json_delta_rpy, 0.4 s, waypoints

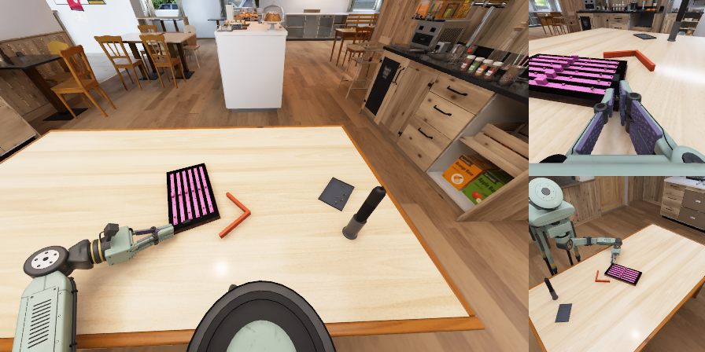R 524 301 33, 50 -81 -31, -85 -53 0, 8. Base. Head -2 45. Camera 237 -3 559, 71 -2 -71, -4 -100 0

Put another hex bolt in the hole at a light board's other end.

{"arm": {"position": {"x": 0.0, "y": 0.0, "z": 1.5}, "rotation": {"roll": 0.0, "pitch": 0.0, "yaw": -0.6}, "grip": 0.17}}
